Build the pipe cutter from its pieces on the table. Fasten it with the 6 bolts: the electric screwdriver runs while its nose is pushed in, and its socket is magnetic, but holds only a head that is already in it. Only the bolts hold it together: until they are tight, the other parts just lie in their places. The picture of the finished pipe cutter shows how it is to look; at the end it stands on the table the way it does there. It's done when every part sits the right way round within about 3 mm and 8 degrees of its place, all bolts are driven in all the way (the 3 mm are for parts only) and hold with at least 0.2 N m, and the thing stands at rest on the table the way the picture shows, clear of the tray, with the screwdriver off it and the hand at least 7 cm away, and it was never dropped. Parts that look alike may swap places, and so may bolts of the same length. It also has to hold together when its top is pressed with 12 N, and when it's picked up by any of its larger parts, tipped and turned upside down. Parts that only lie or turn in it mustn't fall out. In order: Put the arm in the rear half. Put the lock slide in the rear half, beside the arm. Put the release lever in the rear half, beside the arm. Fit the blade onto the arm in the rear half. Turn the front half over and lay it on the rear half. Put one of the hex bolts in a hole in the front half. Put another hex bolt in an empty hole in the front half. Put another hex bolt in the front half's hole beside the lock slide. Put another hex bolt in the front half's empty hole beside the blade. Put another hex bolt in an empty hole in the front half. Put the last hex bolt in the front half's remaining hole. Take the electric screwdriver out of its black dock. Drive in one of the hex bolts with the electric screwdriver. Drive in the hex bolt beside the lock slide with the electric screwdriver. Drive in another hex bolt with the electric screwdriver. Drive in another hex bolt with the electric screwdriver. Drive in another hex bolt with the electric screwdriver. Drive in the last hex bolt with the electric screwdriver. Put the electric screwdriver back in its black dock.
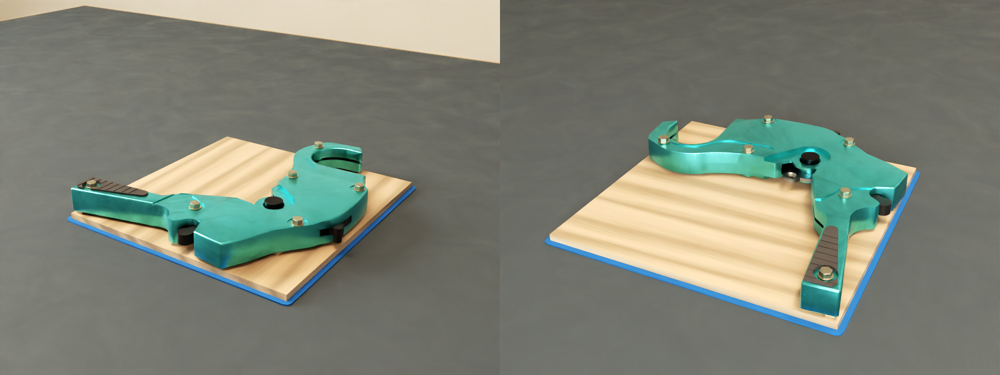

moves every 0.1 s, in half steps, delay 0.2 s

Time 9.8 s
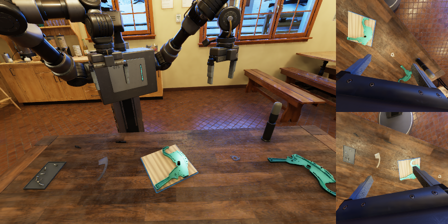C528 R441548400500600500586500552110e383481377 L553549405500600500586500552110e540482466

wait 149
R500496500 L500496500
R500486500e500486500 L500486500e500486500
R500472500e500472500 L500472500e501472502
R498460501e502458499 L500460500e503458500
R498452501e500450497 L498450501e503450500
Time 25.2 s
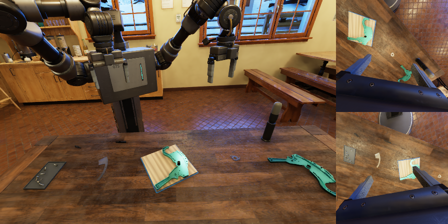C528 R441545400500600500586500552110e383478377 L553546404500600500586500552110e540479466

R500442500e500442497 L498442501e503442500
R500434500e500434497 L500434500e503432500
R501430502e502426496 L500430500e504426499
R498430501e503420490 L500428500e512420499
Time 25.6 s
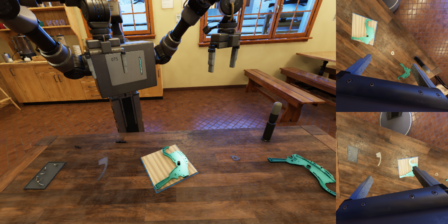C528 R441533400500600500586500552110e382467378 L553534405500600499586500552110e539468467

R498432501e505418483 L500432500e518416496
R500432500e507418477 L500434497e522412495
R500440500e512422470 L500440497e526414495
R499448498e513426464 L500448497e532418495
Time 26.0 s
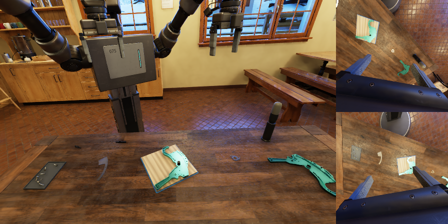C528 R441518400500600500586500552110e381454381 L553519405500600498586501552110e536456467

R499458498e515436460 L500456497e535426496
R500468500e515446460 L500470497e536438494
R500482500e514460463 L502484499e533452494
Re511474469 L502494499e529468495
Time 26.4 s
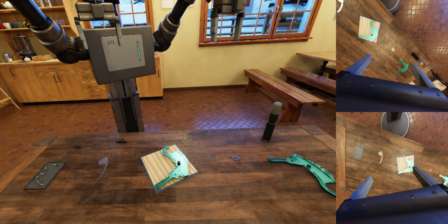C528 R441509400500600500586500552110e381444381 L553509405500600498586501551110e537447467

Re505486478 Le520480497
hold
hold
hold
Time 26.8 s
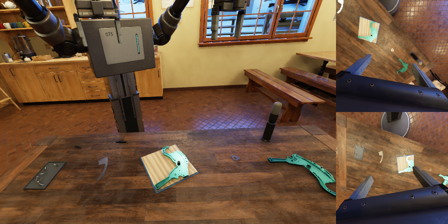C528 R441508400500600500586500552110e383441377 L553509404500600500586500552110e541442466

hold
hold
hold
hold
R500498500
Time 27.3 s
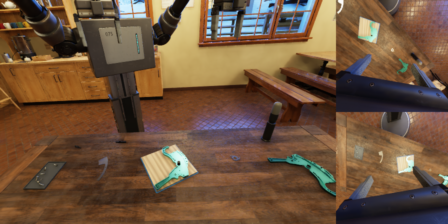C528 R441508400500600500586500552110e383441377 L553509405500600500586500552110e540442466

R503498500 L502498503 B500500506
R510498503500498500500 L508498514500498500500 B500500516
R521500507500494500500 L521500530500494500500 B500500527
R531500511500490500500 L531500542500490500500 B500500537
R536498513500490500500 L533500548498490501500 B500500548
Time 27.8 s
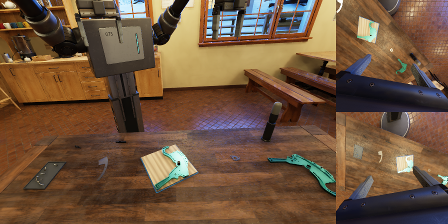C528 R444508400500600500583500555110e390441376 L556509410500600500583500555110e543442474

R534498514498490501500 L527500550498492501500 B500500556
R528500513498492501500 L520500548500492500500 B500500563
R521500511500492500500e503470533 L514498540500492500500 B500500569
R517498509e482452545 L507498535500492500500 B500500575
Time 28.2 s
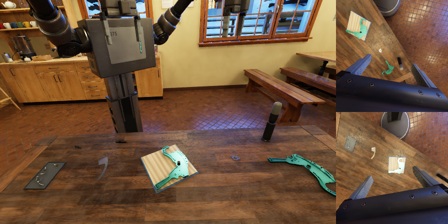C528 R465508408499600500569501573110e416440375 L572509442500600499569501572110e549442505

R513496510500496497500e479458542 L504498530 B500500576
R507498509499496498500e487474528 L502498522500496500500 B500500577
R504498505 L500498510 B500500577
B500500576
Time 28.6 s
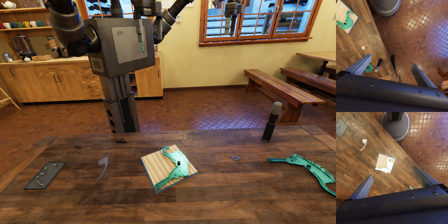C528 R487508423500600500547500588110e440432385 L581509485500600499547501588110e543442540

R496500495 L498500494 B500500571
R494500492502502499500e505512483 L499500486502502499500 B500500566
R490500490502504499500e516524475 L501500479502504499500 B500500559
R488500484500504500500e519528472 L503498472500506500500 B500500553
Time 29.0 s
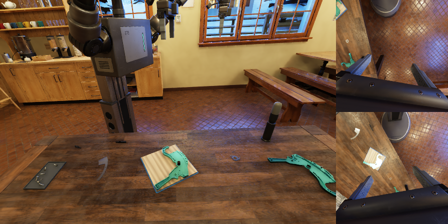C528 R502508439500600499525501597110e464432390 L579509521500600499525501597110e531442564

R488500479500506500500e516526475 L507498464500506500500 B500500544
R489500476500508500500 L509500457500508500500 B500500533
R485502474500508500500e501516472 L510500451500510500500 B500500522
R482500471500510500500 L509498447500510500500 B500500511
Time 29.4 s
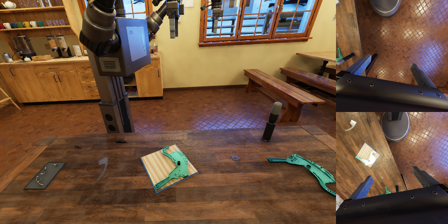C528 R508508448500600500514500599110e481437391 L575509538500600500515500599110e522442572

R481500469501510502500 L511498446500508500500 B503500503
R483500472501508502500e493510475 L510498451500508500500 B511500500
R492500481500506500500 L510502467 B523500499
R504502489e503508490 L514504482500504500500 B534500499
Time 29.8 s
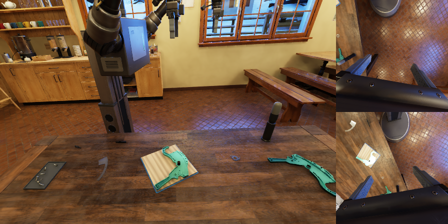C528 R506508445500600500518500598110e484440386 L577508532500600499518501598110e525442564

B544500499
L512506499 B552500499
R504502499 L506504498 B557500499
B562500499
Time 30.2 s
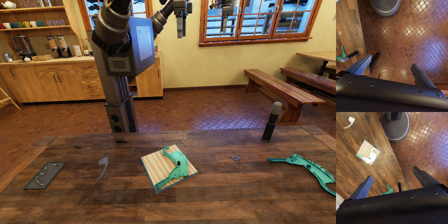C528 R521508440501600500520500598110e502441381 L594508525501600500521500598110e544442558

B563500499
B564500499
R504500502 L501502502 B562500500
L498500504 B559500500
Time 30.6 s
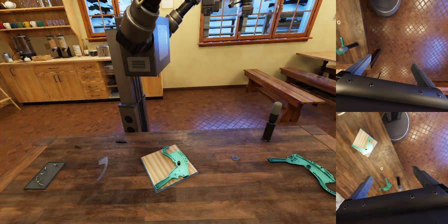C528 R548508434500600500521500598110e528441375 L621509519501600500521500598110e571442552

B552500500
B544500500
B534500500
B524500499
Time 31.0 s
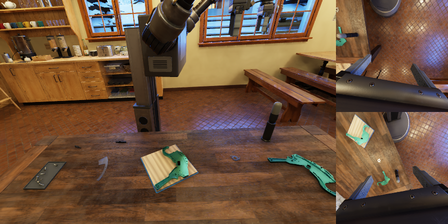C528 R573508429500600500521500598110e551441370 L646509514500600500521500598110e594442547

R491498502 B513500500
L494496499 B504500499
R490498500 L495496497 B500500493
R488498491500504500500 L497498487500502500500 B499500485
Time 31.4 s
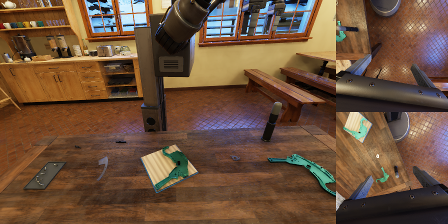C528 R582508427500600500521500598110e558441369 L655509512500600500521500598110e600442545

R489500483500506500500 L502500470500506500500 B499500478
R490502477500506500500 L507500461502506499500 B500500471
R488500479500506500500 L506500459502506499500 B500500464
R487500480500506500500 L503500462500506500500 B500500457
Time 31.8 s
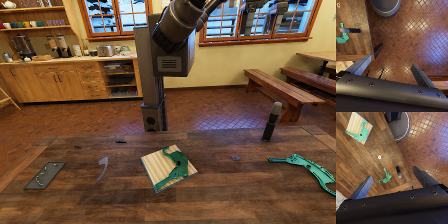C528 R576508421500600500528500596110e549441363 L656509500500600499529501596110e605443534

R482498484500506500500 L498498466500506500500 B500500451
R482498486500506500500 L497498467500506500500 B500500445
R483500488500506500500 L497500467500506500500 B500500440
R484500487500506500500 L495500468500506500500 B500500434
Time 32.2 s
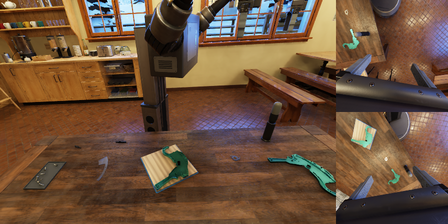C528 R566508409500600500543500590110e534442356 L658509475500600500543500590110e609443516

R486500488500506500500 L495500471500506500500 B500500430
R487500493 L494498477 B500500427
R486498496500504500500 L494498482500504500500 B500500423
R488498497e483498498 L490498485 B500500421
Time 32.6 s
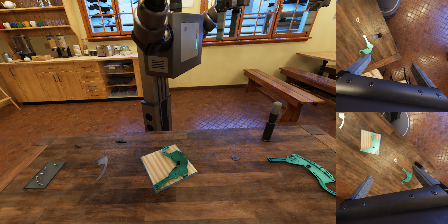C528 R545508394500600500566500575110e498443349 L651509432500600500566500575110e611445479

R490500497500502500500 L492500486499504498500 B500500419
R492500499500502500500 L493500491 B500500418
R494498499500502500500 L495498494e489494496 B500500417
R496498501 L498498497 B500500417
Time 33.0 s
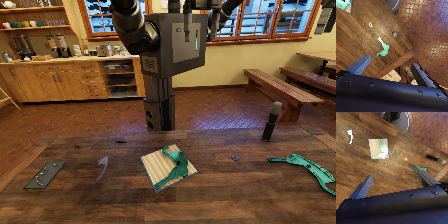C528 R521508384500600500583500555110e463442353 L633509394500600500584500555110e606446449

L498498501 B500500419
R500500503 L501500504500500500500 B500500421
R505500503 L506500508 B500500423
R508500501500498500500 L509500508500498500500 B500500426
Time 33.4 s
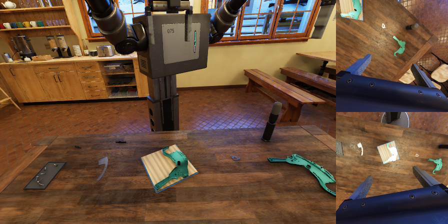C528 R495508382500600500595500532110e432443366 L606509362500600500595500532110e594445423

R510498500 L512498509 B500500429
R510500500500498500500 L512498509500498500500 B500500432
R510500500500496500500 L515500509500496500500 B500500437
R513500497500496500500 L519500511500496500500 B500500443
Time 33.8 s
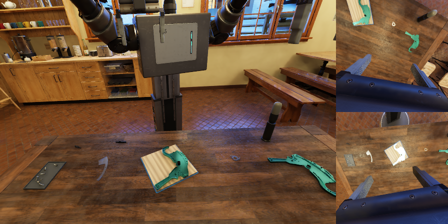C528 R475508385500600500599500511110e411442383 L579509343500600500599500511110e581445405

R516498495500496500500 L526500513500496500500 B500500450
R521498494500494500500 L531500514500494500500 B500500455
R521500494498494501500 L533500512500494500500 B500500461
R521500494498494501500 L530500512500494500500 B500500468
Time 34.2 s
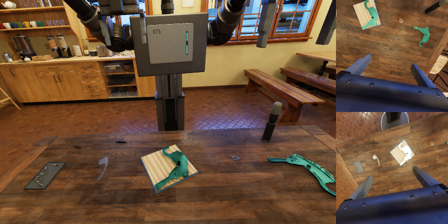C528 R462508389500600500600500497110e400442397 L559509333500600500600500497110e574444394

R519500492500494500500 L530500512500494500500 B500500476
R519500492500494500500 L536500513500494500500 B500500483
R521500491500494500500 L538500513500494500500 B500500490
R524498491500494500500 L537500514501494502500
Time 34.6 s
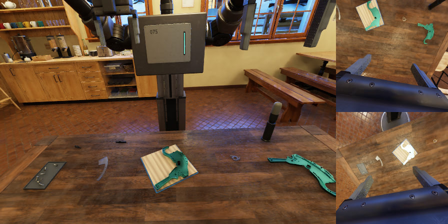C528 R458508391500600500600500493110e398441403 L552509330500600500600500493110e575443390

R521500491500494500500 L533500512501494502500
R515500493500494500500 L525500509500494500500
R508500497 L514500504
R502500499 L504498502
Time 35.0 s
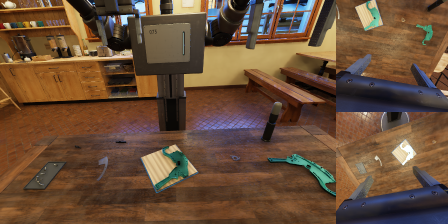C528 R462508390500600500600500496110e401441402 L558509332500600500600500496110e581443391

hold
hold
hold
hold
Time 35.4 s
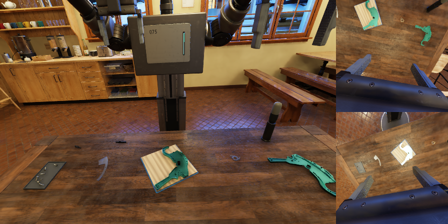C528 R462508390500600500600500497110e401441402 L559509333500600500600500497110e582442391

hold
hold
hold
hold
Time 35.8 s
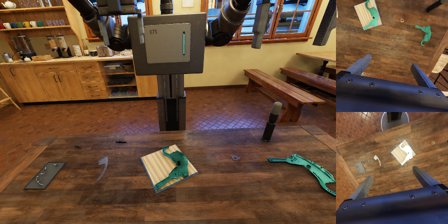C528 R463508390500600500600500497110e401441402 L559509333500600500600500497110e582442391

hold
hold
hold
hold
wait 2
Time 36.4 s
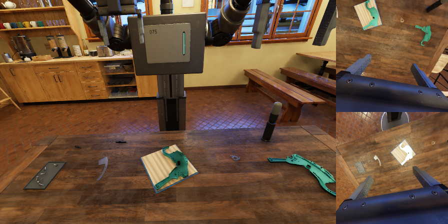C528 R462508390500600500600500497110e401441402 L559509333500600500600500497110e582442391

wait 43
L501502502
L503520510
L508542519e542504508
L512566529e557510511
L516584536
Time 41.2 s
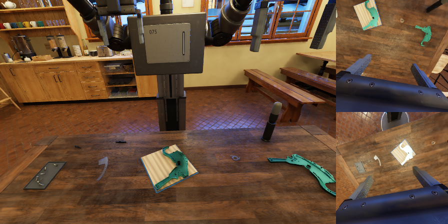C528 R462508389500600500600500497110e401441402 L560513334500600500600500497110e586443392

L514592540
L515594542e565542495
L514592540
L512592541
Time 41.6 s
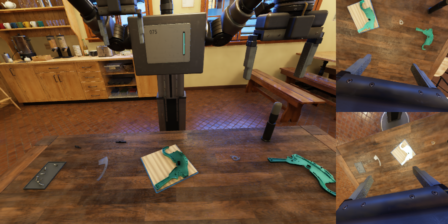C528 R463508390500600500600500497110e401441402 L563532343500600500600500497110e600451392

L512592541
L515594539e544564485
L516594536
L513594536
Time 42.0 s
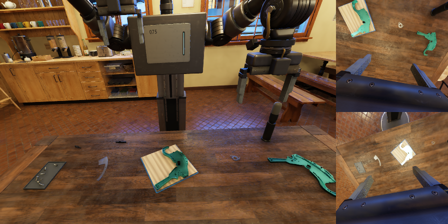C528 R462508390500600500600500497110e401441402 L566552351500600500600500497110e610462389

L511592537
L513592539
L515592542e528572491
L517592540e532586495
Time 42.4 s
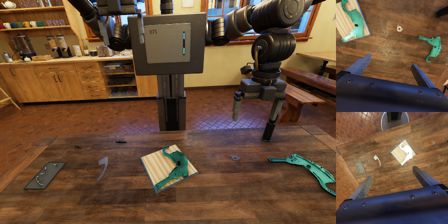C528 R462508389500600500600500497110e401441402 L568572359500600500600500497110e616475387

L517594540
L518594542
L515590544e524584504
L513592546
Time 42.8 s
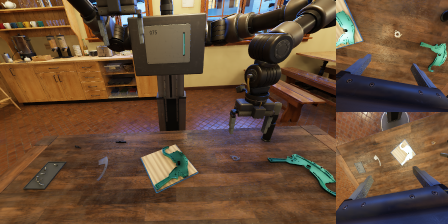C528 R463508390500600500600500497110e401441402 L571590367500600500600500497110e620489386

L512592544
L512594541
L511590537
L513586533498500501479e516578523
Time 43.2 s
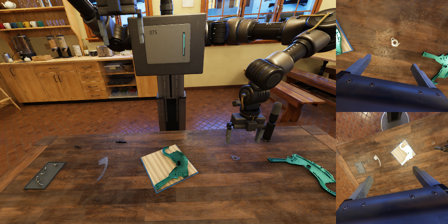C528 R462508390500600500600500497110e401441402 L574613377500600500600500497110e625510387

L512564521
L506542511500500500470
L498524501
L497514500
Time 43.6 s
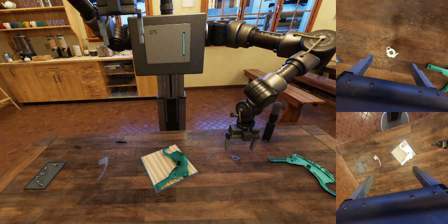C528 R463508390500600500600500497110e401441402 L576627382500600500600500497089e626522390

L499506498
hold
L500500500
hold
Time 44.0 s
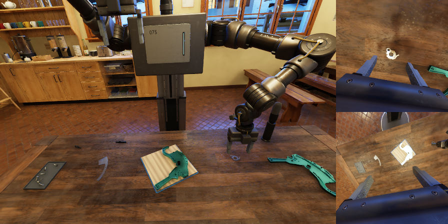C528 R462508389500600500600500497110e401441402 L576629382500600500600500497080e626523390

hold
hold
hold
hold
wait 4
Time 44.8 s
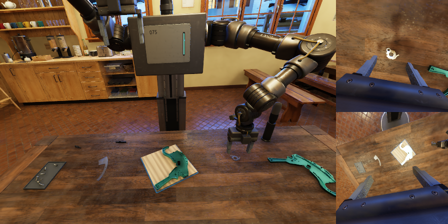C528 R462508390500600500600500497110e401441402 L576629382500600500600500497080e626523390

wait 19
L500500500500502500500
L500500500500514500500
L498502501500530500503
L498502501500548500500
L500504503500560500500
L500504503498566501495
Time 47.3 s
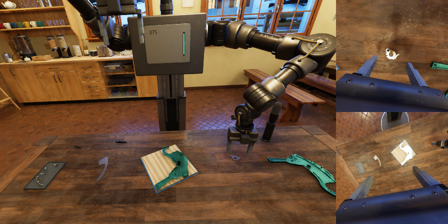C528 R462508390500600500600500497110e401441402 L576629382500600500597500477083e625524390

L500504503498566501494e496494495
L500504503500566500500
L498504501500566500500
L498504501500566500500e503510508
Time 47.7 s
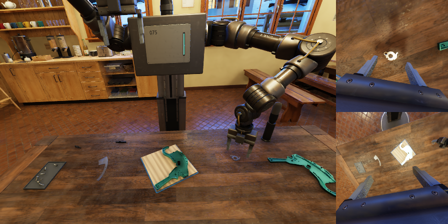C528 R463508390500600500600500497110e402441402 L576630382499600499575500434077e625523389

L501504502500566500500
L502504503500566500500
L500504503499566498497
L500504503499566498500
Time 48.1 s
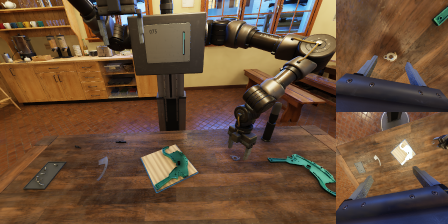C528 R463508390500600500600500497110e401441402 L576631383499600500534500406077e625524390

L500504503500568500496
L501502502500568500500e506508508
L501502502498566501500
L501504502498566501500
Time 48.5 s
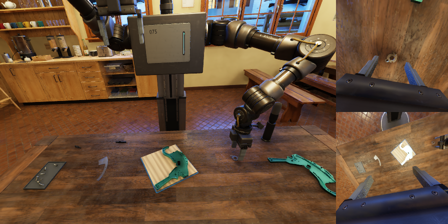C528 R462508389500600500600500497110e401441402 L576632383500600499485499401073e625525390

L500504503500566500500
L498504501499566498500
L498502501499566498497
L500502503500568500507e504508505
